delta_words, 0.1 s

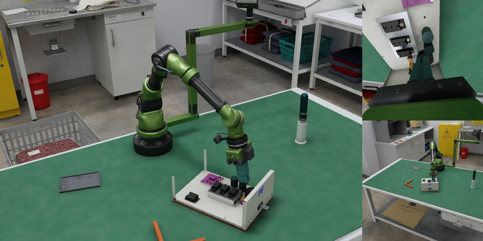R 179 818 1144, 17 98 -13, 57 1 82, 5. Camera 905, -2 46 89, 100 4 0

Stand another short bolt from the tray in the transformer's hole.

R right 18 down 12 near 4 tipnear 1 cw 1 tipright 3 open 1
